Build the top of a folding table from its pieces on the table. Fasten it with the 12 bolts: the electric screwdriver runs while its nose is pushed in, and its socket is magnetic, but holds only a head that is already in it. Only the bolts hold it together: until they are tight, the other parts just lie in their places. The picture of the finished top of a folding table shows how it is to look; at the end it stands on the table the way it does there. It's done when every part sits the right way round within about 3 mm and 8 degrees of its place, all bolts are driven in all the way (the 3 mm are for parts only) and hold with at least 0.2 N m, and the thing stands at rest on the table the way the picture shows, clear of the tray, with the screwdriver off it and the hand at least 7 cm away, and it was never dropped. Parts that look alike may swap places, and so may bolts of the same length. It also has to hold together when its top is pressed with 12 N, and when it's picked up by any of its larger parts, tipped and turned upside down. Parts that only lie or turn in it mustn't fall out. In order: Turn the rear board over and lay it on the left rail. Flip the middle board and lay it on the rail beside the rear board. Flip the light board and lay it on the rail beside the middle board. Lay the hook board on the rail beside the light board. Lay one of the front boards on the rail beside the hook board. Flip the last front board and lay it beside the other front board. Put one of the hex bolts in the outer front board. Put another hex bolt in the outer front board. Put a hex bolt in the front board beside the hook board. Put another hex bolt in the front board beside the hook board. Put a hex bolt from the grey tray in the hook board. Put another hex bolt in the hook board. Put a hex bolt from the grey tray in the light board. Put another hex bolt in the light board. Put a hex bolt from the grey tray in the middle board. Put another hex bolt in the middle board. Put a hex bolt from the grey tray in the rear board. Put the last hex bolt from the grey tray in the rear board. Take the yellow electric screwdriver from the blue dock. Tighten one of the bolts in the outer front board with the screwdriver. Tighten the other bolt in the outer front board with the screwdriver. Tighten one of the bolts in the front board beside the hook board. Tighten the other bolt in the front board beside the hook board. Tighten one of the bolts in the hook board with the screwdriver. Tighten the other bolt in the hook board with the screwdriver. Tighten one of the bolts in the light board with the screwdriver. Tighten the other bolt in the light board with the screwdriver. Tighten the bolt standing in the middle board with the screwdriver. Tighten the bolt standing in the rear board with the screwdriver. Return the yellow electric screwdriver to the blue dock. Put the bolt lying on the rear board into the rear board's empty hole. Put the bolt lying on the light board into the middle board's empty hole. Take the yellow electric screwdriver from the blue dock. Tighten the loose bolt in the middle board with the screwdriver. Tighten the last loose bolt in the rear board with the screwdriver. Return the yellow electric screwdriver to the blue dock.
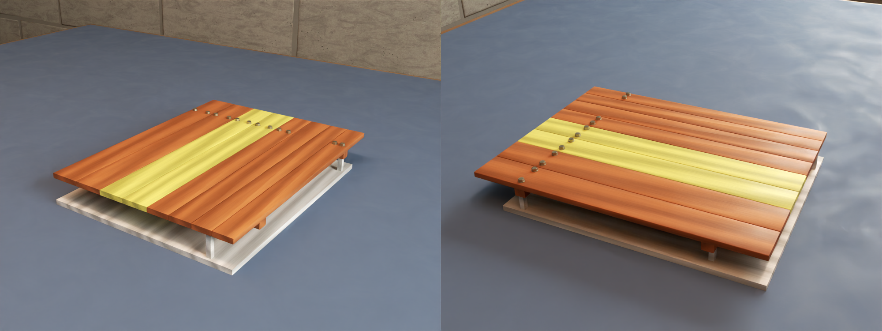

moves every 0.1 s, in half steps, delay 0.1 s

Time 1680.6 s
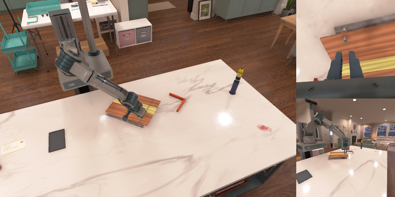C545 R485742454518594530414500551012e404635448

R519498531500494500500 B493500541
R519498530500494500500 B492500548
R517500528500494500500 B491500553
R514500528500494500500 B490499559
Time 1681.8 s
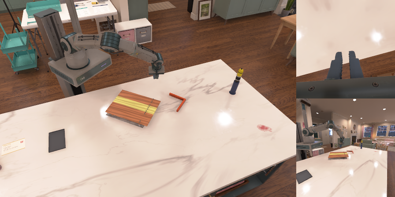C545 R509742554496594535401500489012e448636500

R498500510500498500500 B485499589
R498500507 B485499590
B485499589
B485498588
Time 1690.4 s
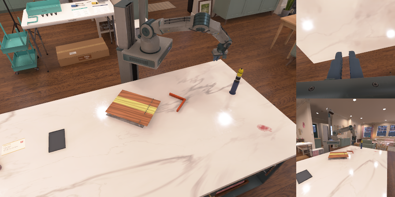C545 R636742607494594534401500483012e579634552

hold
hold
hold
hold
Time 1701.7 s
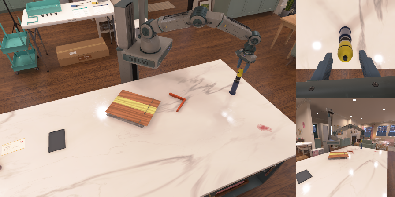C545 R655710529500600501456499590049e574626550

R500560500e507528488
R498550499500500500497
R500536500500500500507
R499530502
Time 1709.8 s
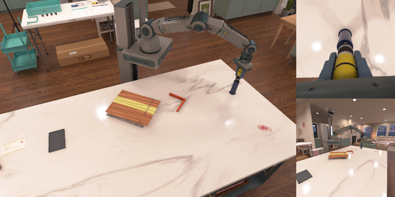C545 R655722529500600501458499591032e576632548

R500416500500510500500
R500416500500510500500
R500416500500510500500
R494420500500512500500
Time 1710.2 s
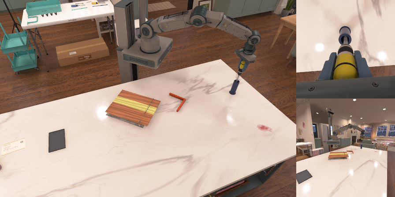C545 R655706529500600501464499593032e573624550

R471436497500512500500
R443458492500514500500
R418480484500514500500
R402496481500514500500
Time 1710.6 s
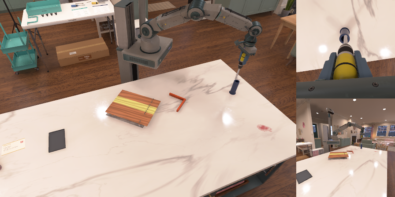C545 R650693528500600500473500596032e567614551

R394504480500514500500
R392502479500514500500e425442493
R392502479502514501500
R392502479501514503500
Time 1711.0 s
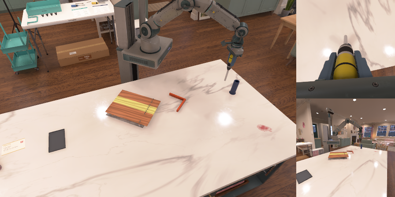C545 R628693524501600500483500598032e551599549

R392504479499516502500
R394506480500516500500
R394506480500514500500
R394506478500514500500
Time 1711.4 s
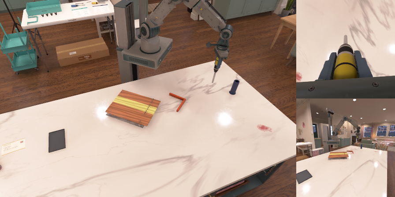C545 R606694520501600500494500600032e537590551

R394506478499514502500
R393506477501514503500
R393504477502514501500
R393504477500514500500
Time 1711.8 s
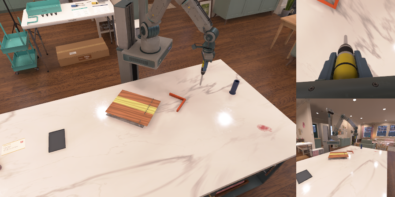C545 R584696515500600500504500600032e526583554

R393504482500514500500
R392504484500514500500
R393504482500516500500
R394506480499516502500
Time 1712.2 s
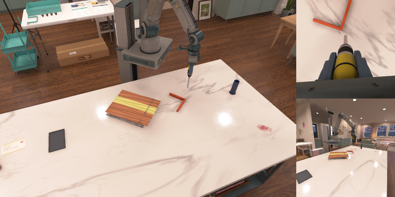C545 R561697511501600500514500599032e516579557

R395508481499514502500
R395508483500514500500
R394506480500514500500
R393506477500514500500
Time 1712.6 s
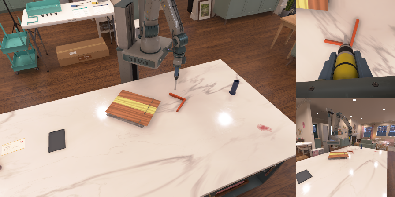C545 R539699507501600500525500597032e508577560

R394508478499514502500e462500493
R397512482499514502500
R408520486500512500500
R427528487500510500500
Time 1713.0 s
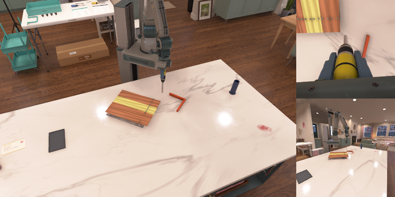C545 R517701502501600499535500594032e500577559

R458532491
R484532496
R497520501500502500500
hold
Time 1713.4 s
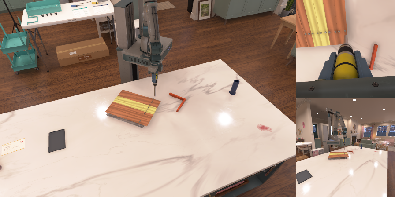C545 R507708501501600500539500592032e497579553

hold
hold
hold
hold
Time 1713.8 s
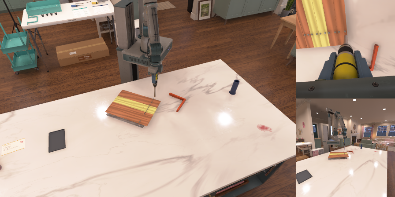C545 R507709501501600500540500592032e497580552

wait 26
R495506502
R488518504501498503500
R484526507
R490520504
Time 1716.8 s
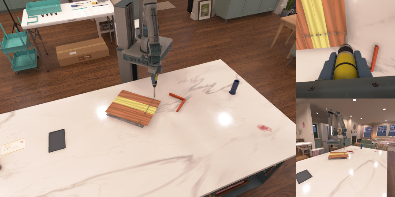C545 R506711501500600500539500592032e497580551

hold
hold
hold
hold
hold
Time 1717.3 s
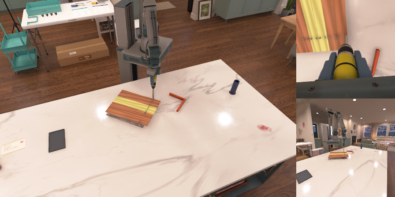C545 R504713502500600500539500592032e496581549

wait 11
R499502502
R499506502
R500508500
R500508500
R500508500
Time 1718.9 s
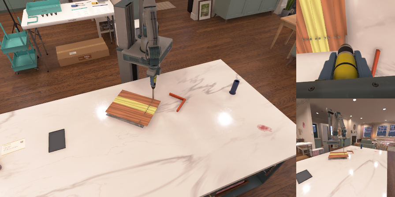C545 R504715502500600500539500592032e496582548

R500508500
R500508500
hold
hold
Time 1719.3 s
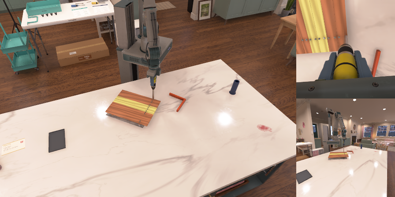C545 R504716502500600500539500592032e496582547

R499506502
R500506500
hold
R500506500
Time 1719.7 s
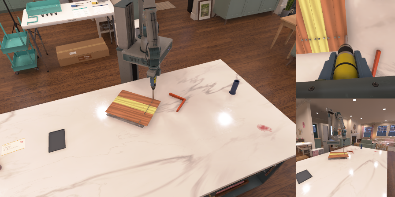C545 R504716502500600500539500592032e496583547

hold
hold
R499506502
hold
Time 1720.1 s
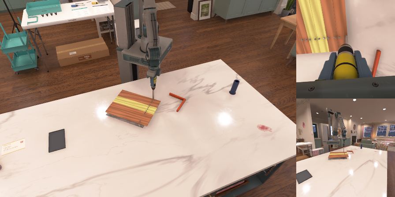C545 R504716502500600500539500592032e496583547

R500506500
R500506500
hold
hold
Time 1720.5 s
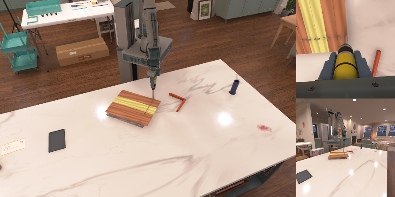C545 R504717502500600500539500592032e496583546

R499506502
hold
R500506500
R500506500
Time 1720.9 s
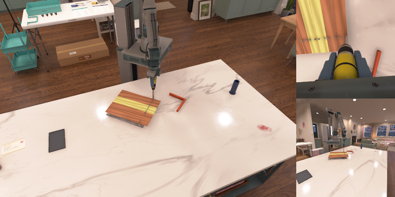C545 R504717502500600500539500592032e496583546

hold
hold
R499508502
hold
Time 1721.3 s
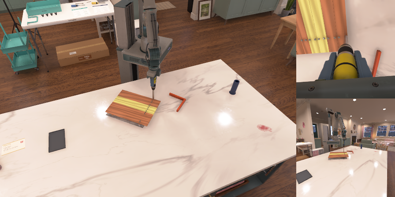C545 R504717502500600500539500592032e496583546

R500506500
hold
R500506500
hold
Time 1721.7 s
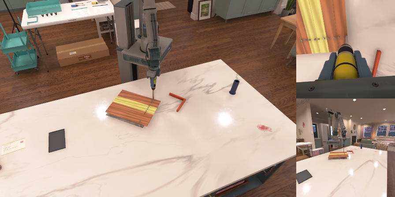C545 R504717502500600500539500592032e496583546

hold
R499508502
hold
hold
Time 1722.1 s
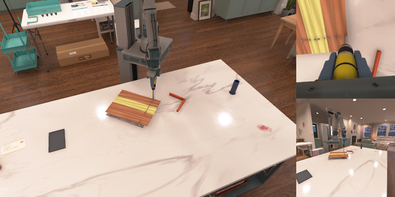C545 R504717502500600500539500592032e496583546

hold
R500506500
hold
hold
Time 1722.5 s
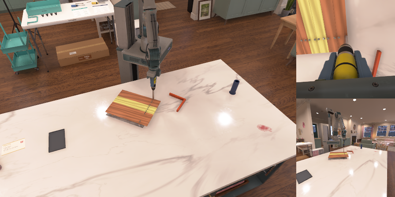C545 R504717502500600500539500592032e496583546

hold
R500508500
hold
hold
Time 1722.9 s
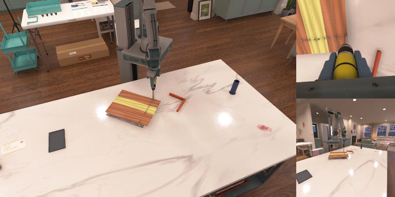C545 R504717502500600500539500592032e496583546

hold
hold
hold
R499508502
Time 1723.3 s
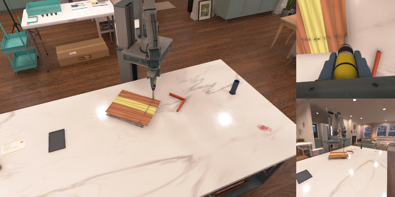C545 R504718502500600500538500593032e496583545

hold
hold
R500506500
hold
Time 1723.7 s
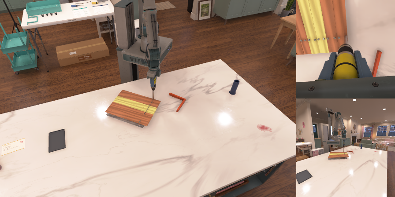C545 R504718502500600500539500592032e496583546

hold
R500508500
hold
hold
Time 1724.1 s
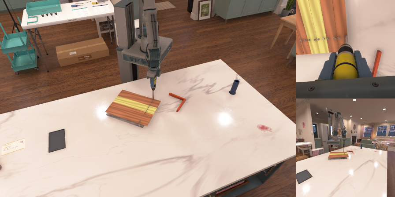C545 R504718502500600500539500592032e496583545

hold
hold
hold
Re526502495
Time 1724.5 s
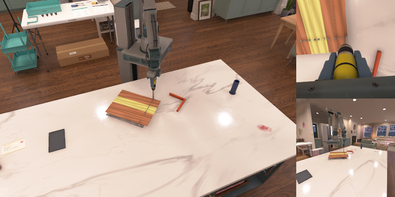C545 R504718502500600500539500592032e496584545

hold
hold
hold
hold
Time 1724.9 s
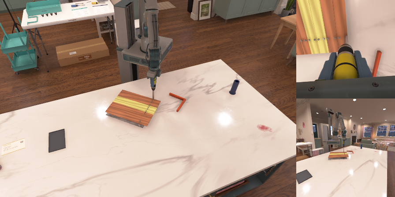C545 R504718502500600500539500592032e500583545

hold
hold
hold
hold
hold
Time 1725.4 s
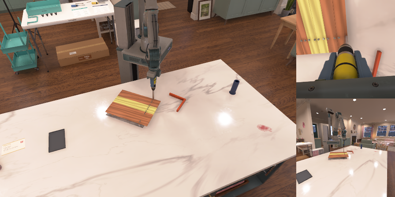C545 R504718502500600500539500592032e500583545

hold
R500504500
R500498496502500501500
R499494491506500500500
R500498485508500501500
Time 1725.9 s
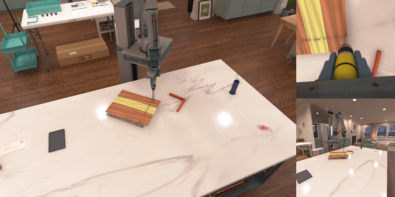C545 R504717501500600501539499592032e499583546

R502500479512500503500
R505502478514500503500
R503502477514500503500
R502502479513502501500
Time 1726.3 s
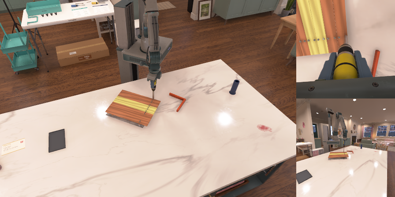C545 R505717498499599511539490592032e500586541

R500504478513502501500
R500504478514502503500
R502504479514502503500
R500506478514502503500
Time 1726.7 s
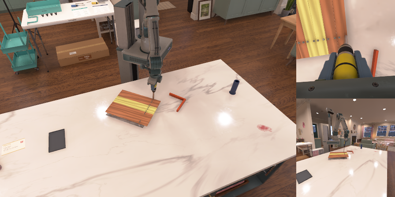C545 R505717494498597523540480589032e500591534

R500506478514502502500
R502508479514502503500
R502506484512502503500
R502498490507500503500
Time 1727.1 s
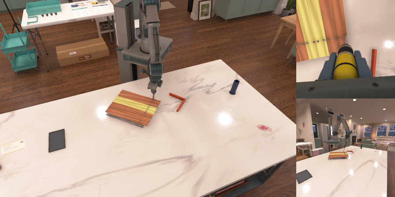C545 R505719489497594535542470586032e501598527

R500488496504500502500
R500482500502500501500
R501480503498500499500
R500480506490498498500
